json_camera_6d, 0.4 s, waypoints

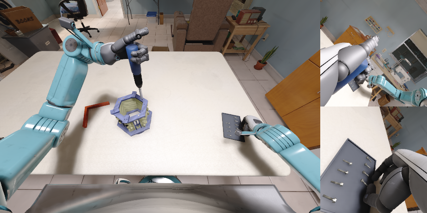R 416 116 547, 10 53 84, 45 -78 44, 2, tips 18 35 107, 18 60 108, 6 44 74. L -50 -120 286, 64 63 -45, -77 50 -40, 0, tips 66 -94 80, 22 -47 81, 5 -44 79. Base. Head 0 55. Camera 526, 0 -57 -82
{"right": {"position": [0.416, 0.116, 0.547], "rotation": [-0.887, -0.338, 0.315, 0.451, -0.779, 0.436], "gripper": 0.002, "thumb": [0.018, 0.035, 0.107], "index": [0.018, 0.060, 0.108], "middle": [0.006, 0.044, 0.074]}, "left": {"position": [-0.050, -0.120, 0.286], "rotation": [0.023, -0.602, -0.798, -0.772, 0.497, -0.397], "gripper": 0.000, "thumb": [0.066, -0.094, 0.080], "index": [0.022, -0.047, 0.081], "middle": [0.005, -0.044, 0.079]}, "base": [0.000, 0.000, 0.000], "head": [0.002, 0.961]}

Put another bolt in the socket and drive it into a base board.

{"right": {"position": [0.416, 0.116, 0.547], "rotation": [-0.887, -0.338, 0.315, 0.451, -0.779, 0.435], "gripper": 0.002, "thumb": [0.018, 0.035, 0.107], "index": [0.018, 0.060, 0.108], "middle": [0.006, 0.044, 0.074]}, "left": {"position": [-0.049, -0.117, 0.285], "rotation": [0.026, -0.597, -0.802, -0.772, 0.498, -0.395], "gripper": 0.000, "thumb": [0.063, -0.096, 0.080], "index": [0.022, -0.047, 0.076], "middle": [0.005, -0.045, 0.075]}, "base": [0.000, 0.000, 0.000], "head": [0.002, 0.961]}
